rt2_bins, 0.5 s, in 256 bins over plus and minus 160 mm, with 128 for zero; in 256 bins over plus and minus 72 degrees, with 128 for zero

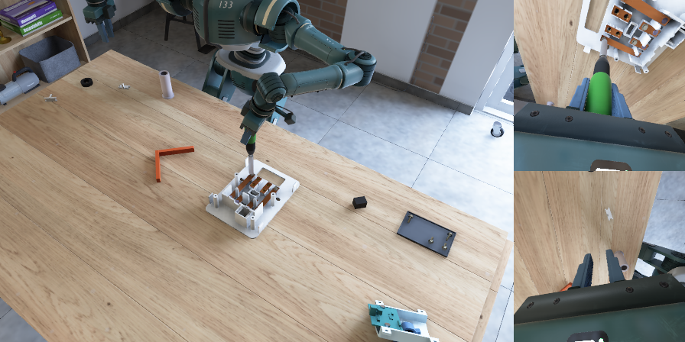R 329 -310 266, -1 1 -100, -97 -26 1, 24. L 398 344 196, 5 -33 -94, 99 15 0, 34. Base. Camera 1104 867 1027, -55 -38 -75, -57 82 0

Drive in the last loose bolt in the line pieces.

0 128 128 128 128 128 128 199 124 130 126 128 128 128 255 128 128 128
